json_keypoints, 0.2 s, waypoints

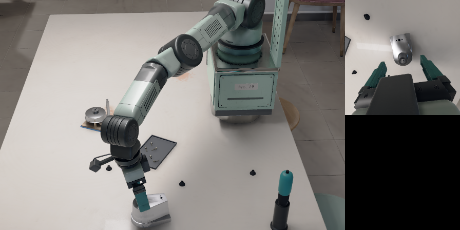R 342 535 96, -17 -4 -98, -27 96 0, 94. Camera 282 1589 1091, -3 -82 -57, -100 4 -1
{"arm": {"points": [361.9, 540.4, 213.7, 356.8, 480.3, 95.3, 326.4, 590.2, 95.8]}}

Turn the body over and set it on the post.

{"arm": {"points": [360.6, 540.4, 207.7, 355.4, 480.4, 89.3, 325.1, 590.3, 89.8]}}
